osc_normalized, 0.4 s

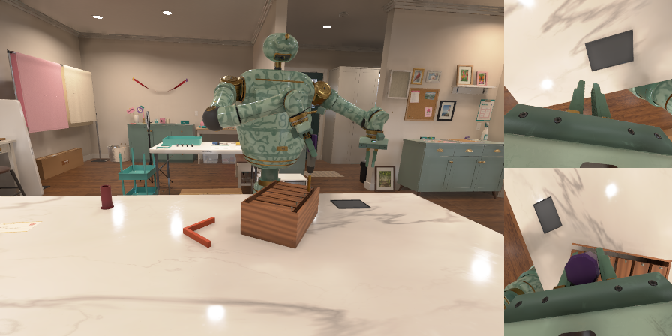R 458 -17 263, 17 41 -90, 93 -37 1, 30. L 379 329 188, 0 -1 -100, -64 -77 1, 13. Base. Camera 1278 -523 417, -93 30 -23, 31 95 2

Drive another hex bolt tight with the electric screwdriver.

[-0.033, -0.079, 0.028, 0.133, -0.051, 0.002, 0.99, 0.000, 0.000, 0.000, 0.000, 0.000, 0.000, 0.76, 0.000, 0.000, 0.000]
